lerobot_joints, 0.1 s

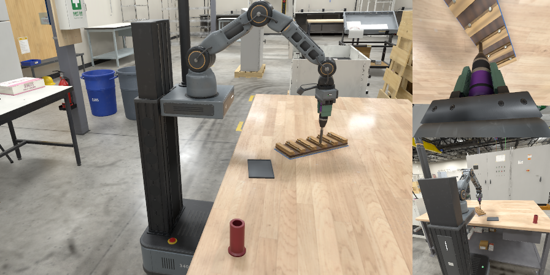R joints 4 49 84 2 44 -20, 598 -30 176, 5 2 -100, -26 97 0, 36. Torso joints 584. Base. Camera 436 -1423 616, -23 90 -38, 97 24 -3
{"j1.pos": 3.6, "j2.pos": 48.7, "j3.pos": 84.4, "j4.pos": 1.7, "j5.pos": 43.9, "j6.pos": -19.8, "grip.pos": 38, "t1.pos": 583.9, "forward.pos": 0.0, "left.pos": 0.0, "turn_left.pos": 0.0}

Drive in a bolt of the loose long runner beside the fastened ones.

{"j1.pos": 3.6, "j2.pos": 48.3, "j3.pos": 84.5, "j4.pos": 1.6, "j5.pos": 44.1, "j6.pos": -19.7, "grip.pos": 27, "t1.pos": 584.1, "forward.pos": 0.0, "left.pos": 0.0, "turn_left.pos": 0.0}
